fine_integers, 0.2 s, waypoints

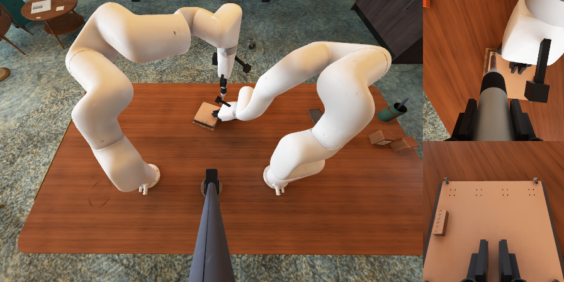R 413 -27 57, 31 71 -64, 92 -40 0, 10. L 466 -58 257, 0 -1 -100, -96 26 0, 31. Camera -100 0 786, 42 0 -91, 0 -100 0
41283,-2714,5690,-20781,-13625,-9798,995,46618,-5815,25667,19020,-24919,24,3114

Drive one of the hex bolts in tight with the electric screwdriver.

41100,-2780,5303,-20839,-13631,-9687,1000,46622,-5815,25764,19020,-24917,28,0
